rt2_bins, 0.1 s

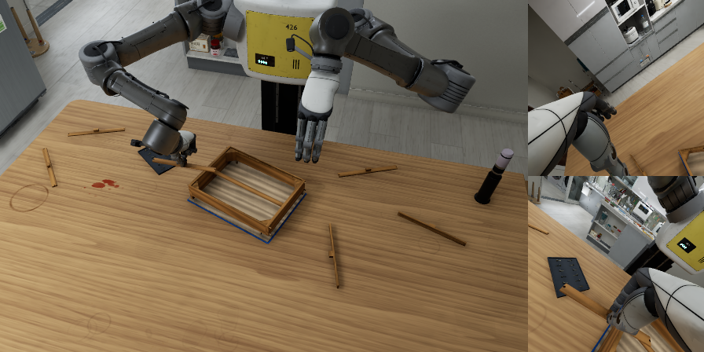R 486 -215 880, -5 0 -100, -100 1 5, 0, tips 17 41 134, 18 58 136, 7 48 68, -11 47 60. L 618 182 1180, 0 0 -100, -100 0 0, 104, tips 9 10 133, 25 -112 135, 7 -113 135, -11 -113 131. Base. Camera 1333 275 1816, -66 -18 -73, -26 97 -1

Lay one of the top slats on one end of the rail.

0 126 136 127 128 128 150 255 128 128 128 128 128 128 128 128 128 128 128 128 128 128 128 128 128 128 0 128 128 128 128 128 128 128 128 128 128 128 128 128 128 128
